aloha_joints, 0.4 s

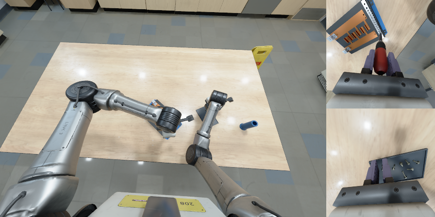R joints 21 -11 20 92 -25 -101 45, 512 -308 36, 7 -16 -98, -92 -39 0, 13. L joints 73 16 -92 125 72 -94 28, 317 -12 199, 1 0 -100, -99 -16 -1, 30. Torso joints 375. Base. Camera 216 3 738, 36 2 -93, 5 -100 0
[1.265, 0.275, -1.612, 2.176, 1.250, -1.637, 0.491, 0.32, 0.359, -0.185, 0.344, 1.598, -0.428, -1.755, 0.783, 0.14, 0.375, 0.000, 0.000, 0.000]

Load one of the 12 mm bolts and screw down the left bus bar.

[1.320, 0.278, -1.545, 2.161, 1.344, -1.667, 0.465, 0.00, 0.345, -0.182, 0.348, 1.565, -0.415, -1.708, 0.783, 0.00, 0.375, 0.000, 0.000, 0.000]
